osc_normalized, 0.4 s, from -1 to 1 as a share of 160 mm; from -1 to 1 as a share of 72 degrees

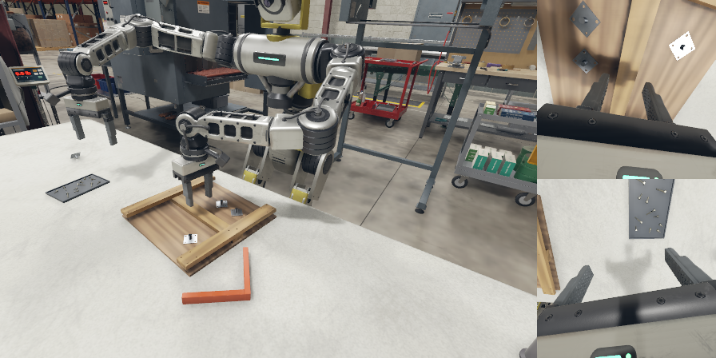R 499 -355 162, -1 0 -100, 32 -95 0, 110. L 435 14 67, 0 0 -100, 100 -10 0, 52. Base. Camera 857 522 481, -73 -49 -48, -58 82 4

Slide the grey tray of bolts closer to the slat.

[0.278, -0.199, -0.385, 0.004, 0.003, -0.106, -1.00, -0.002, 0.002, 0.012, 0.000, 0.000, 0.000, 0.06, 0.000, 0.000, 0.000]
